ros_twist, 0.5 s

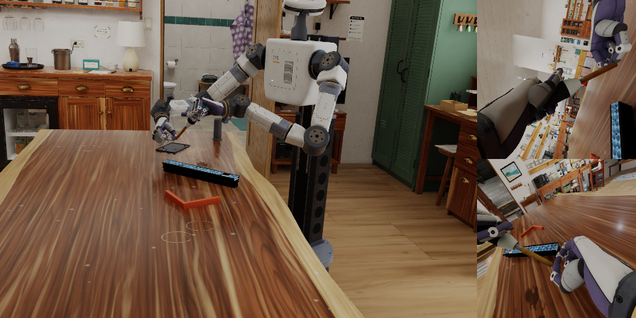R 621 -100 88, -22 82 -52, 97 26 0, 0, tips 18 42 106, 20 52 106, 7 45 63, -10 43 56, -22 42 51. L 637 22 192, 84 19 -51, -49 67 -56, 0, tips 67 -95 78, 21 -32 80, 6 -26 65, -11 -25 57, -27 -27 52. Base. Camera 1687 1488 574, -64 -72 -28, -76 65 5

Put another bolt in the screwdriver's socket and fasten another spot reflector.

right_twist: {linear: {x: 0.000, y: 0.000, z: 0.000}, angular: {x: 0.00, y: 0.00, z: 0.00}}
right_gripper: {position: 0.000}
right_thumb: {thumb_x: 0.000, thumb_y: 0.000, thumb_z: 0.000}
right_index: {index_x: -0.001, index_y: -0.004, index_z: 0.000}
right_middle: {middle_x: 0.000, middle_y: 0.000, middle_z: 0.000}
right_ring: {ring_x: 0.000, ring_y: 0.000, ring_z: 0.000}
right_little: {little_x: 0.000, little_y: 0.000, little_z: 0.000}
left_twist: {linear: {x: -0.001, y: 0.000, z: -0.001}, angular: {x: 0.00, y: 0.00, z: 0.01}}
left_gripper: {position: 0.000}
left_thumb: {thumb_x: 0.000, thumb_y: 0.000, thumb_z: 0.000}
left_index: {index_x: 0.000, index_y: 0.000, index_z: 0.000}
left_middle: {middle_x: 0.000, middle_y: 0.000, middle_z: 0.000}
left_ring: {ring_x: 0.000, ring_y: 0.000, ring_z: 0.000}
left_little: {little_x: 0.000, little_y: 0.000, little_z: 0.000}
cmd_vel: {linear: {x: 0.000, y: 0.000}, angular: {z: 0.000}}
